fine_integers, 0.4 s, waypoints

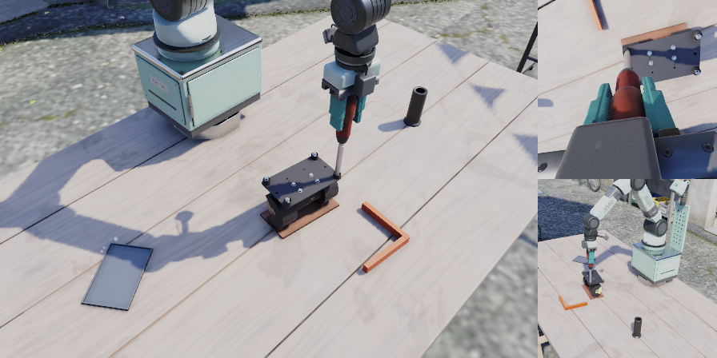R 472 -10 263, 1 0 -100, -21 -98 0, 35. Camera 879 -612 814, -51 49 -71, 70 71 -1
47156,-961,26257,31227,-3251,126,3464

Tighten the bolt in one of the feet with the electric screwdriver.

47128,-948,25739,31224,-3258,76,7
